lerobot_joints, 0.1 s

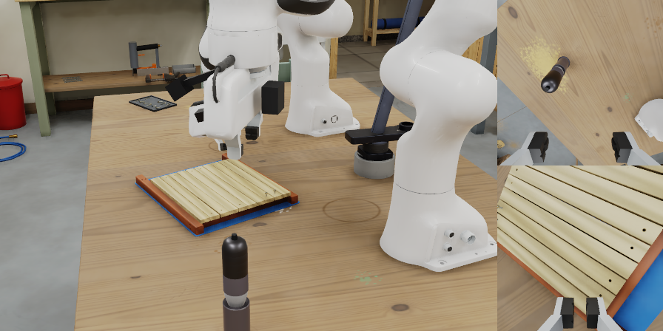R joints 33 12 13 149 100 18 -100, 362 -71 79, 2 50 -87, 75 -58 -32, 11. L joints -7 -23 -17 142 -7 61 -50, 438 542 330, 0 0 -100, -50 -86 0, 60. Camera 587 1299 625, -18 -90 -40, -98 21 -2
{"right_j1.pos": 32.5, "right_j2.pos": 11.6, "right_j3.pos": 12.8, "right_j4.pos": 149.5, "right_j5.pos": 99.7, "right_j6.pos": 17.6, "right_j7.pos": -100.2, "right_grip.pos": 14, "left_j1.pos": -7.4, "left_j2.pos": -23.1, "left_j3.pos": -17.3, "left_j4.pos": 141.9, "left_j5.pos": -7.4, "left_j6.pos": 60.6, "left_j7.pos": -49.7, "left_grip.pos": 75}

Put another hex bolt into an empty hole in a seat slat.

{"right_j1.pos": 28.4, "right_j2.pos": 9.2, "right_j3.pos": 9.7, "right_j4.pos": 153.0, "right_j5.pos": 102.9, "right_j6.pos": 18.6, "right_j7.pos": -93.4, "right_grip.pos": 14, "left_j1.pos": -7.4, "left_j2.pos": -23.1, "left_j3.pos": -17.2, "left_j4.pos": 141.9, "left_j5.pos": -7.5, "left_j6.pos": 60.6, "left_j7.pos": -49.6, "left_grip.pos": 75}
